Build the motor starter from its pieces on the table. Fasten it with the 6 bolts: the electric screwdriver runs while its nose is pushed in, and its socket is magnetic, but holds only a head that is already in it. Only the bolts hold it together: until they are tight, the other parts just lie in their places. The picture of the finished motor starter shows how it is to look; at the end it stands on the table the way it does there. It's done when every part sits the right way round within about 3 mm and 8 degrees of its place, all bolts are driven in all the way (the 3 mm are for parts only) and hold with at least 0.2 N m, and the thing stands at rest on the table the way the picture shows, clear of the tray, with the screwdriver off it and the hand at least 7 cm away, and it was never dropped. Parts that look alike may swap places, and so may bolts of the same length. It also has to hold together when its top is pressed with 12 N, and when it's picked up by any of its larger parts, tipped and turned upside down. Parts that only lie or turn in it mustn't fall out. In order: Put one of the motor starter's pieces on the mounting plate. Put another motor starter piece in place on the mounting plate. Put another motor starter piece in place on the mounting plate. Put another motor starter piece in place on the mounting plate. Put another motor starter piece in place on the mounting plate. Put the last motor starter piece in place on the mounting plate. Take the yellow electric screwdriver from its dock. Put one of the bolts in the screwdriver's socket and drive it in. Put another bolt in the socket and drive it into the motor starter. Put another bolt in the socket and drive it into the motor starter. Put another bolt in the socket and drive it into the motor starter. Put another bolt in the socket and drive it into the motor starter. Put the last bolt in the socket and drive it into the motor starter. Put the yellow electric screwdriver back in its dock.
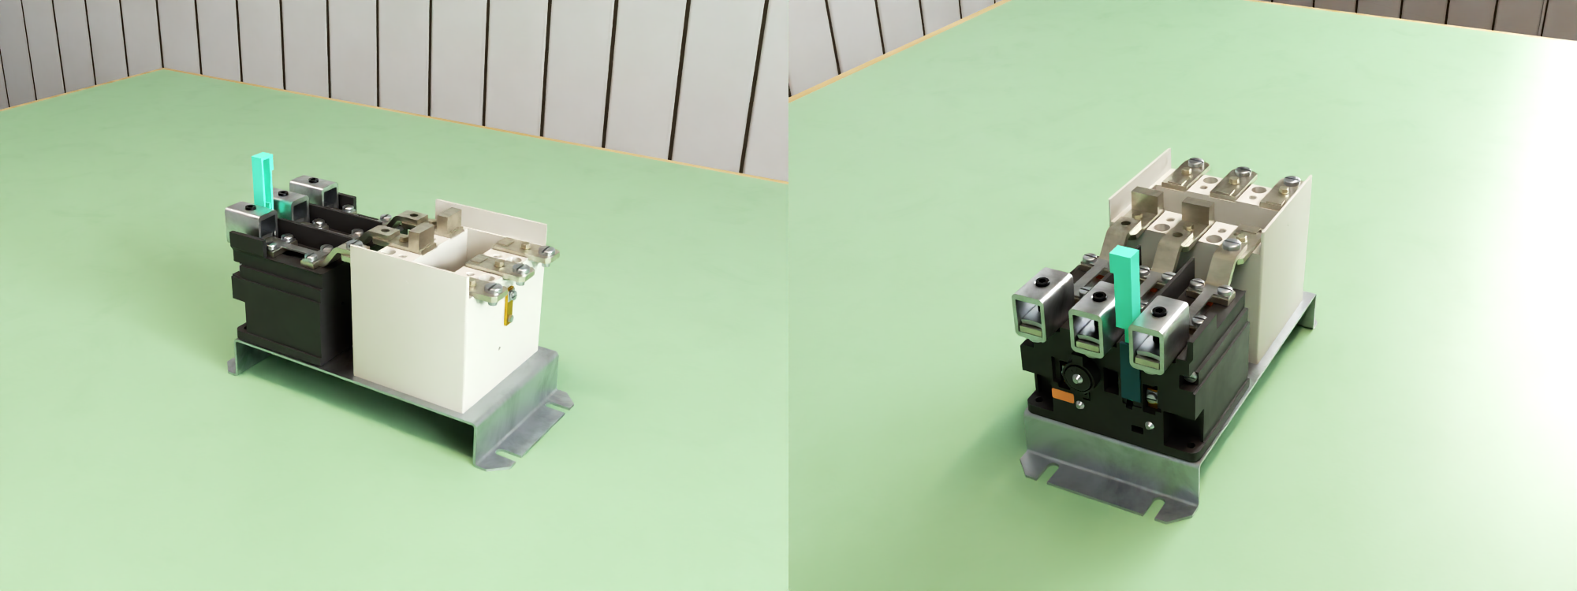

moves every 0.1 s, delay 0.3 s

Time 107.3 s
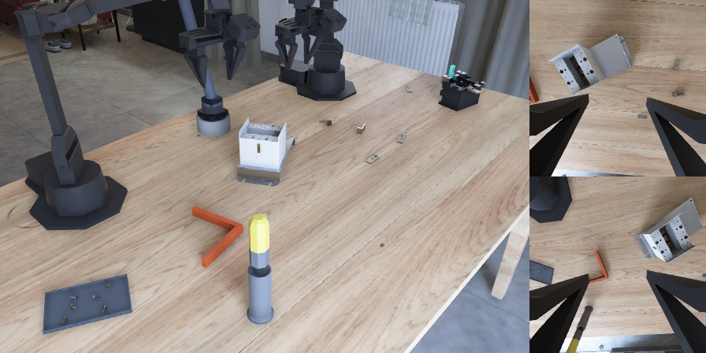C533 R474596488499600500569501572066 L521605535500600501569499572066

R499495500500500498500 L500490502497500501500
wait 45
R499494500
hold
hold
hold
hold
hold
hold
hold
hold
hold
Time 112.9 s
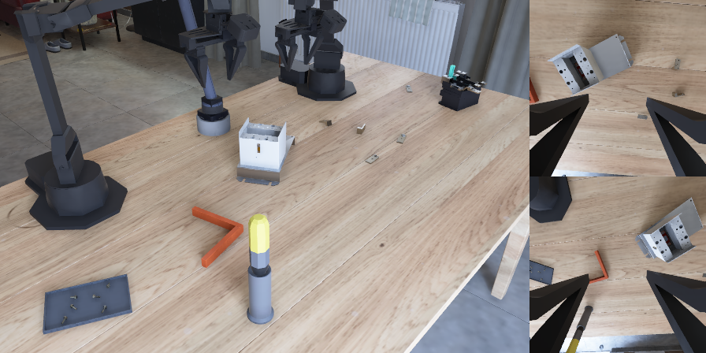C533 R474596488499600500569501572066 L521606535500600501569499572066

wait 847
L501489502
L503489505
L507489510497501501493
L513498518499503500500
L519504526500504499487
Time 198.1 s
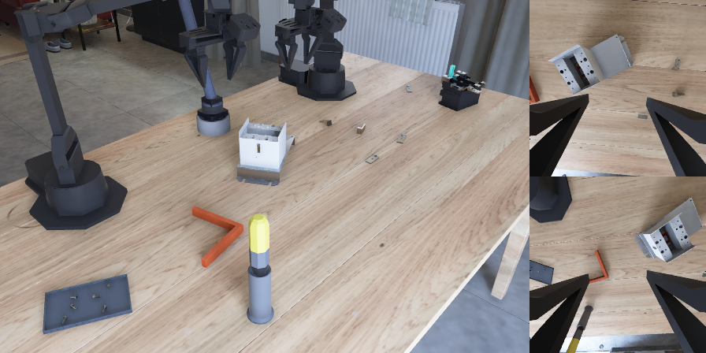C533 R474596488499600500569501572066 L521606535500600501569499572066

L522514534500504499500
L524522539500504499494
L524526543499505499500
L524527544497505500494
L525528544495505500500
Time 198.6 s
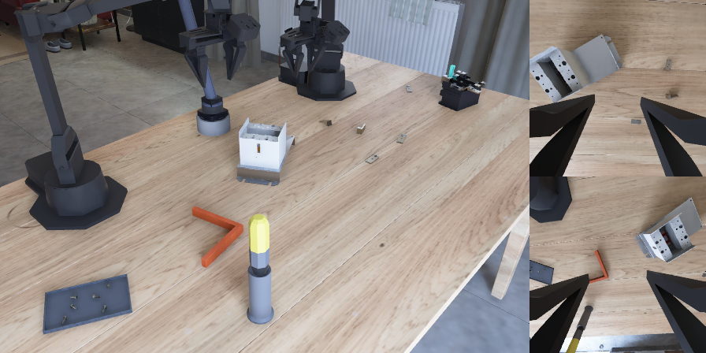C533 R474596488499600500569501572066 L526616544503600508573493568046

L526528543494505501495
L525530541493505501500
L523533540491505501500
L522534540490505501500
L522533540489505500500
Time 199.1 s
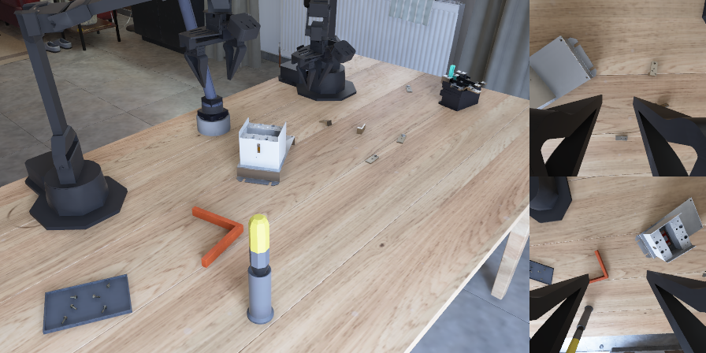C533 R474596488499600500569501572066 L536632561504600507578492563035

L522531538489505500500
L519529533490504500503
L514530526493503500500
L509531519496502500495
L506525511
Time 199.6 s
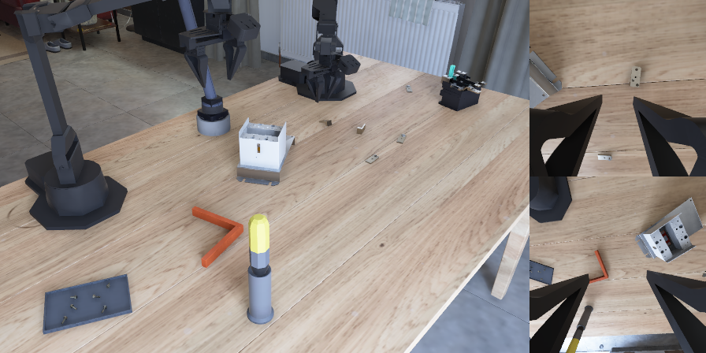C533 R474596488499600500569501572066 L543646575504600499581498558035

L504517505
L502510501
hold
L501503500
hold
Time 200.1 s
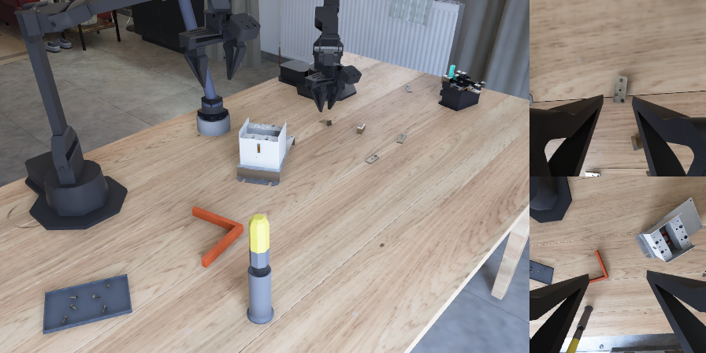C533 R474596488499600500569501572066 L546657581504600495583500556033

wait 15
L501501497499500499500
L500502494499500497497
L499504492498500495507
L499507490498501493500
L498507489498502492500
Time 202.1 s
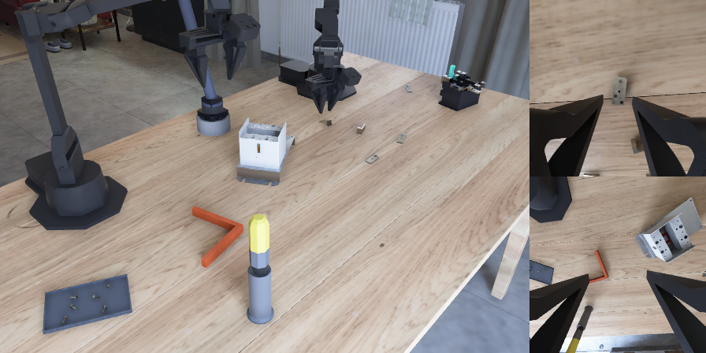C533 R474596488499600500569501572066 L546658581504600494583500556032

L498506490498502492500
hold
L498501493498502497500
hold
L498498494
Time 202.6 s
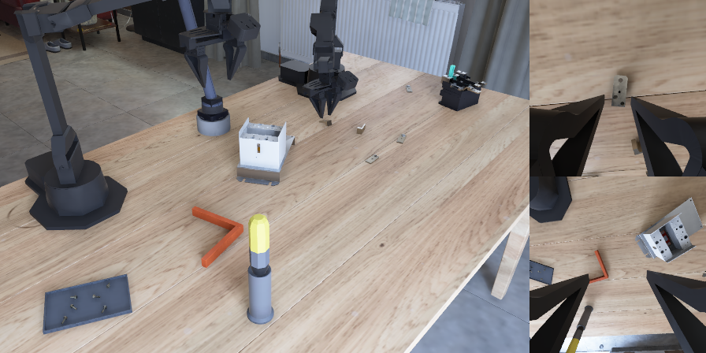C533 R474596488499600500569501572066 L546661580513599494583493556030

hold
hold
hold
hold
hold
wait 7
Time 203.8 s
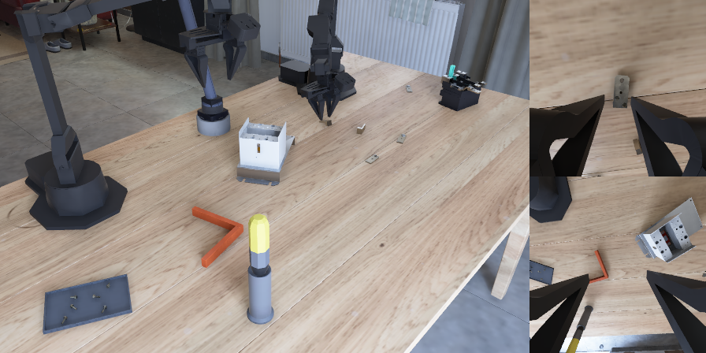C533 R474596488499600500569501572066 L546662579515599494583490555030

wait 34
L499497496
L499491495497500500500
L500486495496500500504
L500481495
L500476494
L499475495496499500500
L498475496
L497478496
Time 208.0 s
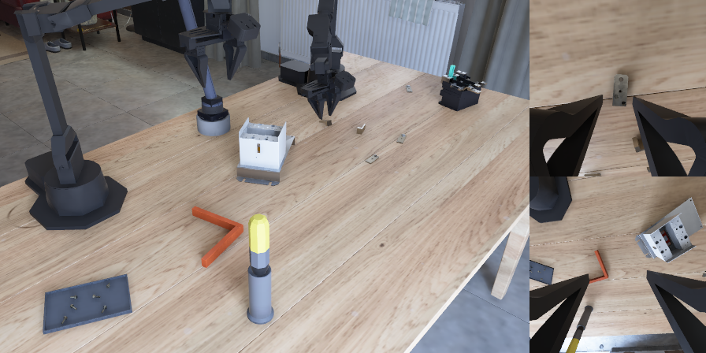C533 R474596488499600500569501572066 L546660579516599494583490555034

L497481495
hold
hold
L498489495
hold
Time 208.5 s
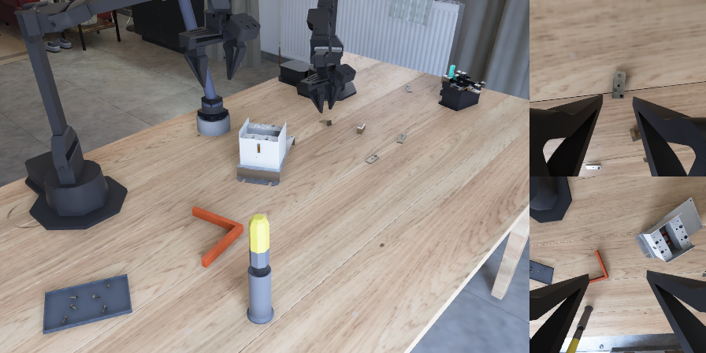C533 R474596488499600500569501572066 L546656579517598494582489556034

hold
L498490495496500501500
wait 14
L499494497497500500503
L499501499498500499500
L500506500499500500494
L501511500500500501500
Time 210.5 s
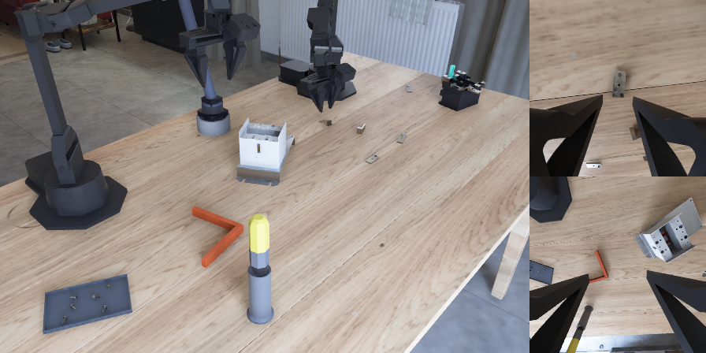C533 R474596488499600500569501572066 L546655579517598494582490556034

L501515500502501502500
L502516500502501503500
L502515500
L501512500
L501509500500500500503
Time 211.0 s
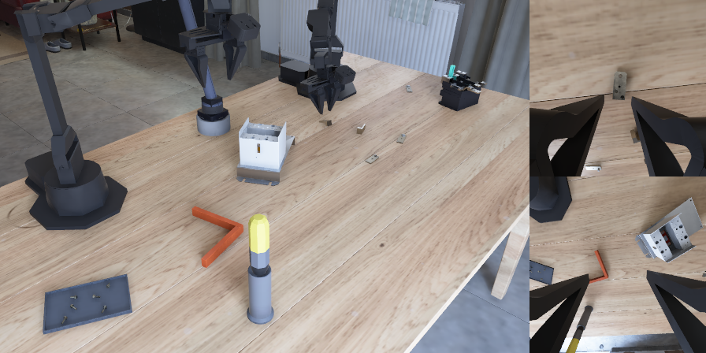C533 R474596488499600500569501572066 L546657579516598493583490556031

L500505500
hold
hold
L500501500500500500503
L500501500500500500495
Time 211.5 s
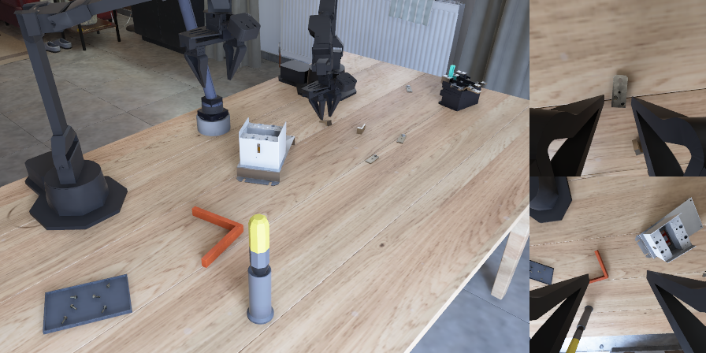C533 R474596488499600500569501572066 L547662579515599495583491555031

hold
hold
L500500499
hold
hold
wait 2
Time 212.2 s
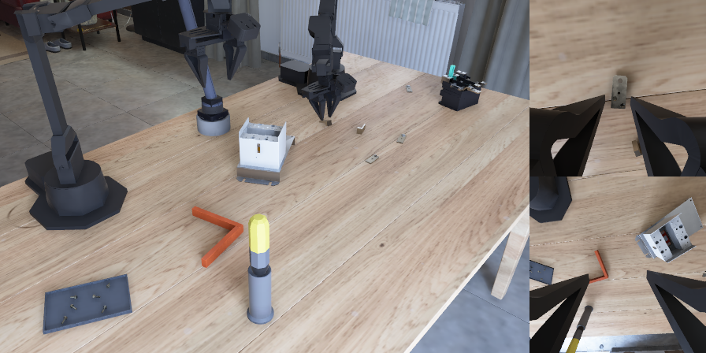C533 R474596488499600500569501572066 L547662580515599495583490555029

hold
hold
hold
hold
hold
hold
hold
hold
hold
hold
hold
hold
hold
hold
hold
hold
hold
hold
hold
hold
hold
L499499499499500500500
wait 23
L500499498499500500504
L500494497498500500500
L500487495496500500500
L499482495
L499477495495501501500
L498476495
L498478495
L499482495
hold
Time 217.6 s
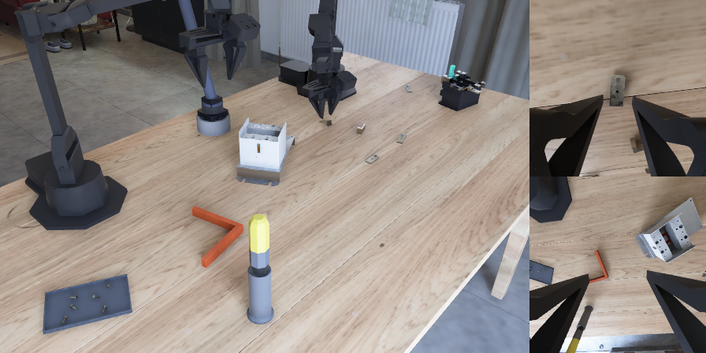C533 R474596488499600500569501572066 L547659580515599495583490555033

hold
hold
hold
hold
hold
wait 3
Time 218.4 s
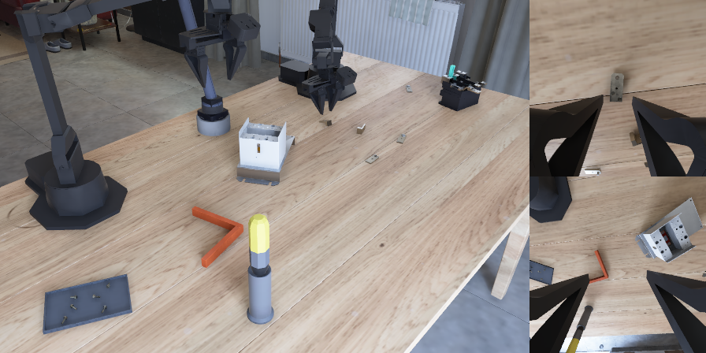C533 R474596488499600500569501572066 L547657580515599494583491554033

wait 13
L498493494497500500500
L498498494498500500500
L497503493499500499503
L496508492500500498500
L495512492501500498494
L495513492501500498500
L496513494
L498512498500500499500
L498510500
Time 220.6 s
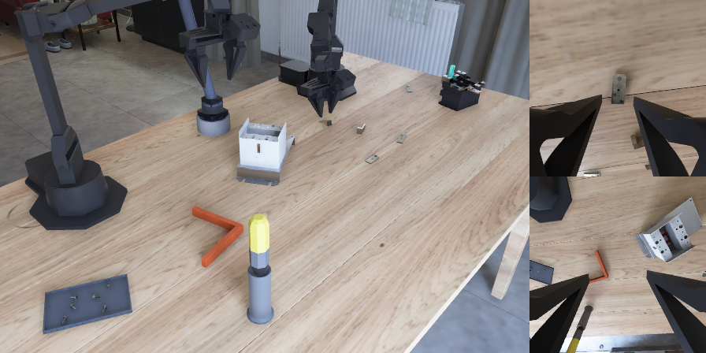C533 R474596488499600500569501572066 L546660579516599496583489555032

L499508502
L499506502501501500500
hold
hold
hold
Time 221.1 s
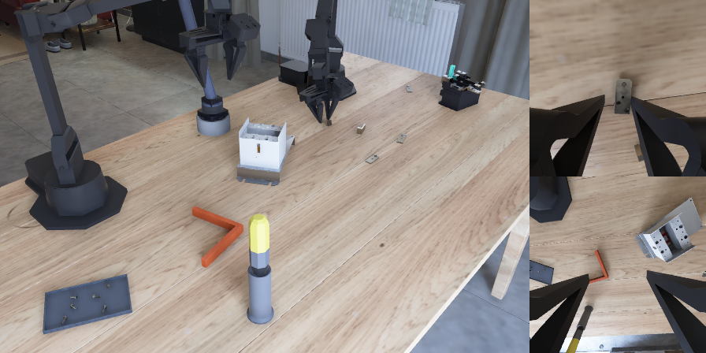C533 R474596488499600500569501572066 L546664579518598497582487555029

L500500500499500500470
hold
hold
hold
hold
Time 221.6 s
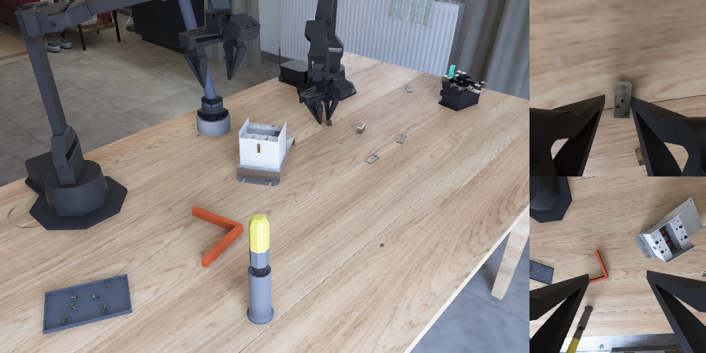C533 R474596488499600500569501572066 L546665580518598497583486554020

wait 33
L499499500500500500500
hold
hold
hold
hold
hold
hold
R500496500501501498500 L499497499499500500500
R504500501503504497500 L499489496498500501500
R511505501507509495493 L499481494496499501500
R520508502513517493500 L499473493496496502500
R529510502519524491488 L499468490495491504500
R537512502524531490500 L499471488496484506500
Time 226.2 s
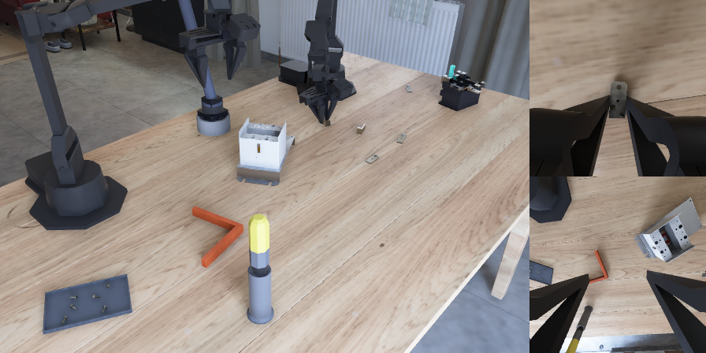C533 R475597488500600501570499571066 L546665580518598498583486554017

R542513501527535490494 L498477485497476509500
R544512500529537491500 L497481480497468513500
R543510499530537492495 L496483475497462515500
R542508499531537494500 L496486471498458517500
R542507498532537496495 L496488470500457518500
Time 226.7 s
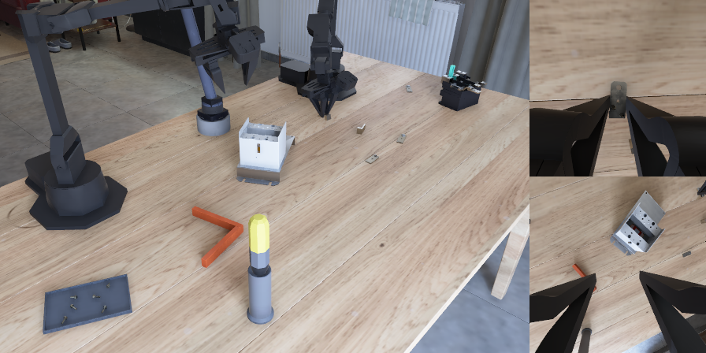C533 R485600489514596522587477544048 L545659578514599499575490565017

R541507498533537498500 L495489468501458519500
R540507497534536500495 L495489468502458520500
R539507495534536501500 L495488466503458521500
R539507494534536503496 L495487465504459522500
R538506493535536504500 L495486464505459523500
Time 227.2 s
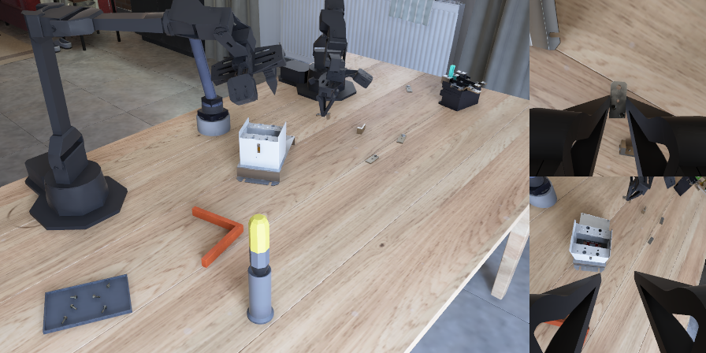C533 R502604489538580546592465484038 L544655569492600500531502595017

R538505494535535505500 L495485463506460523500
R537505495535534505500 L495483463507461524500
R537505496535533506500 L495482462508463525500
R536506496534532506500 L495481461509464527500
R534506497531528506500 L496481459510465528500
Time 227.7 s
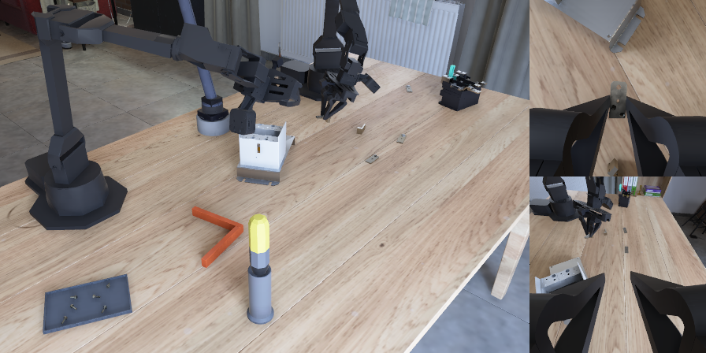C533 R518608488562557555570493428029 L541651556462592494470494595017

R532505500525523504500 L496480459511466529500
R529504503519517503500 L497479460512467530500
R523502505 L497477460513469531500
R518499505 L498475458514471533500
R512494504503503498500 L498474456514472534500
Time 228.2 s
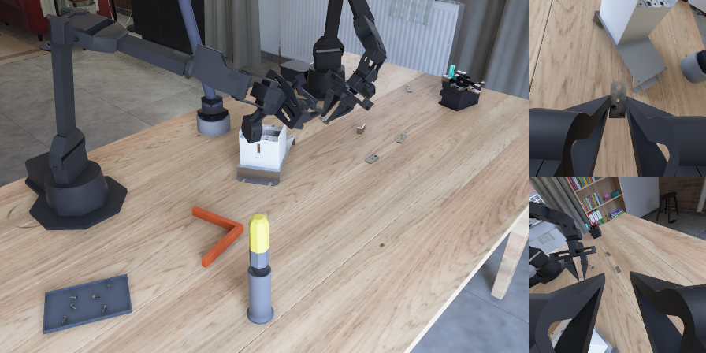C533 R531611486578541547537531412029 L539646542437576482436463568017

L499473455515474535500
R504491502501501498500 L501473455515476536500
L503472455515478537500
R503491501 L504472454514480538500
L504471454514481539500
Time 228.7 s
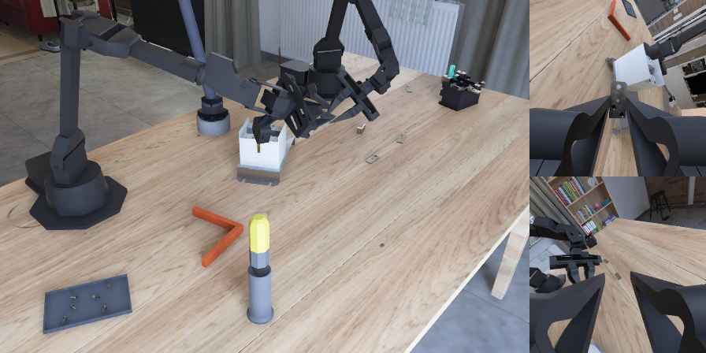C533 R536614488580540545530538413029 L537639527419549468442424530017

L504470454513484540500
L504468455513486541500
L505468457512489541500
L506467459511491542500
L508469462509493540500
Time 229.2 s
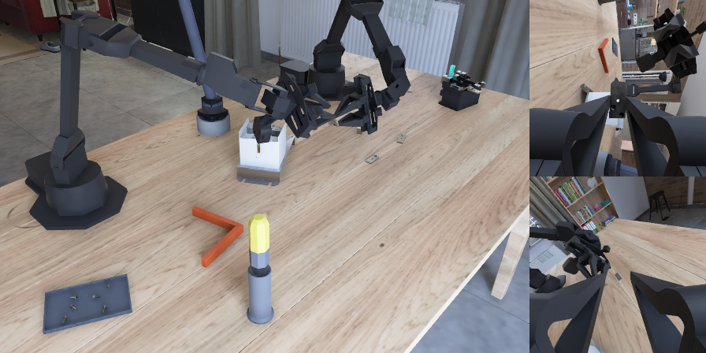C533 R536614488580540545530538413029 L538632512413518454479402501017

L509471467507494536500
L509474474505496529500
L508478482502497521500
hold
L502484495
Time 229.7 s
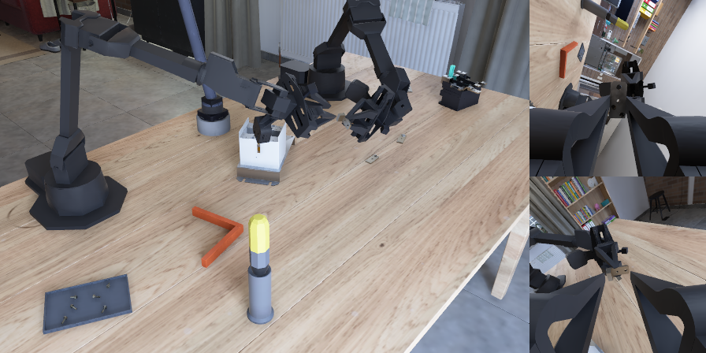C533 R536614488580540545530538413029 L541623496422480441537409482017

L500481499
L500479500496500501500
L500479501
hold
L499479501
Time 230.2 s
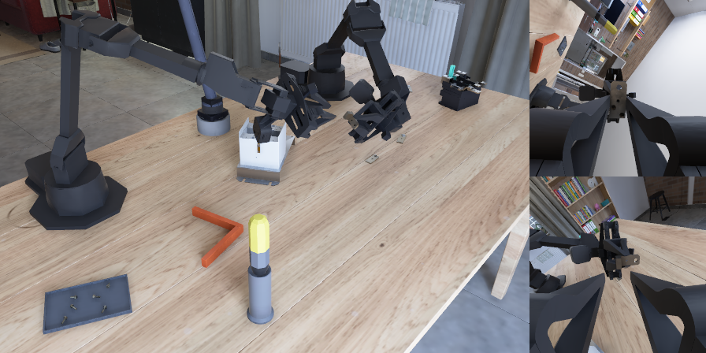C533 R536614488580540545530538413029 L543620492427471438550415481017

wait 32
R502492501500500498503
R504492502
R508493503500500498492
R513493506500500497500
R518494508500501497494
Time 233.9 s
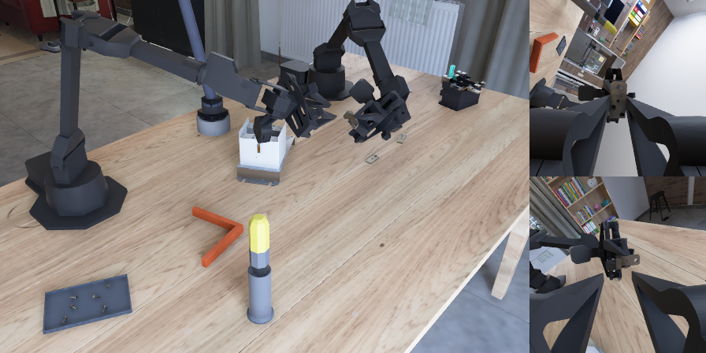C533 R536613488580539545530538413032 L543620492427471438550416481017

R521495509501501497500
R521495508
R518495506
R514494505
hold
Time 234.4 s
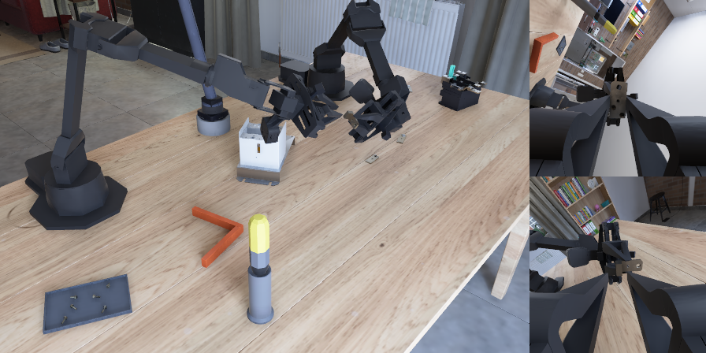C533 R541615490581539544530538412022 L543620492427471438550416481017

R506491502500500497503
hold
hold
R503490501500500498496
hold
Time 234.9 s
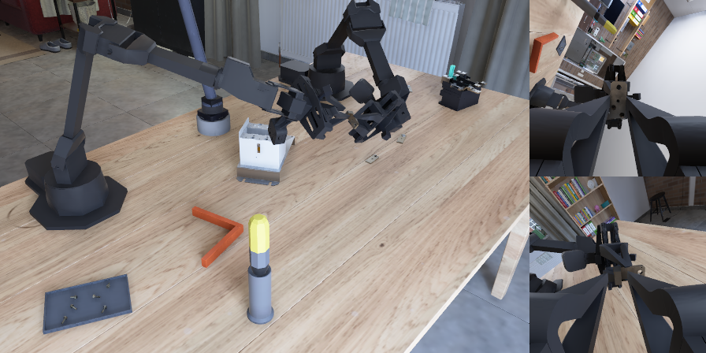C533 R544616491581538545530538413025 L543620492427471438550416481017

hold
hold
hold
hold
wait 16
R504490502
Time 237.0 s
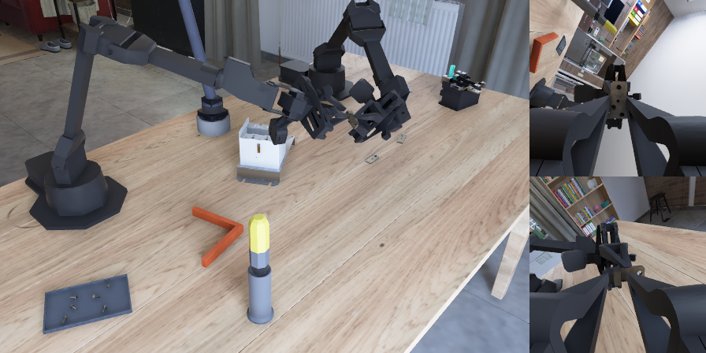C533 R544616491581539545530538413021 L543620492427471438550415481017

R505491503
R507492504
R508493505
R508493505
R507493504500501497479
R505492503
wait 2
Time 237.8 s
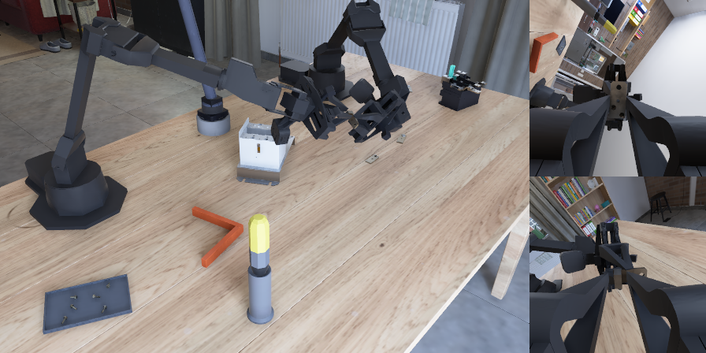C533 R546617492581539545530538413021 L543620492427471438550415481017

R502491502501500498500
hold
hold
hold
hold
hold
hold
hold
R502491502
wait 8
L499481501496500500514
hold
hold
hold
